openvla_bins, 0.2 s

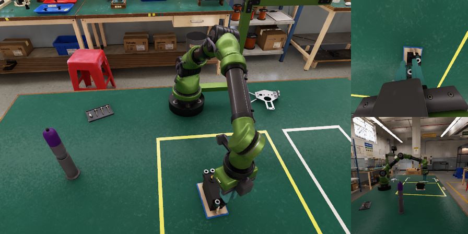R 143 210 592, 0 73 68, -89 31 -33, 13. Camera 683, 0 -73 -68

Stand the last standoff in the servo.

130 135 130 128 103 105 24
